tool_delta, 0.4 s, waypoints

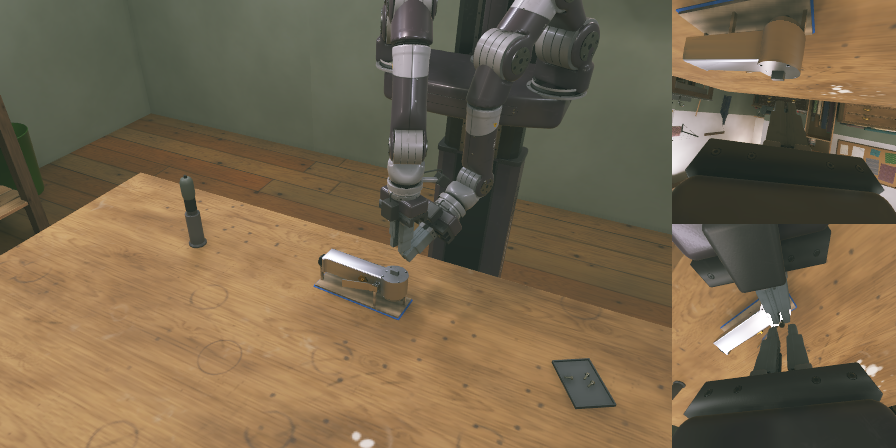R 129 674 916, 0 100 0, 58 0 -81, 14. L 147 712 930, -69 52 -49, 58 0 -82, 3. Base. Camera 861, -1 56 83, 100 1 0

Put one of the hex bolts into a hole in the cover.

R499498511 L500500500500500500502 B500501500
